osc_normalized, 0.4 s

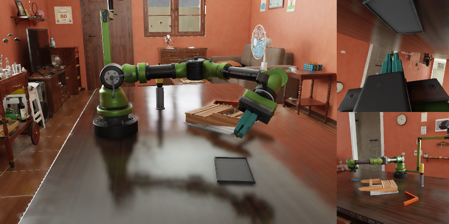R 358 -381 110, -67 -49 -55, 73 -59 -35, 5. Camera 73 -1130 382, 11 96 -27, 99 -12 -2

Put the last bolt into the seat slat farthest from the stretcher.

[0.030, 0.226, 0.145, 0.333, 0.123, 0.258, 1.00]
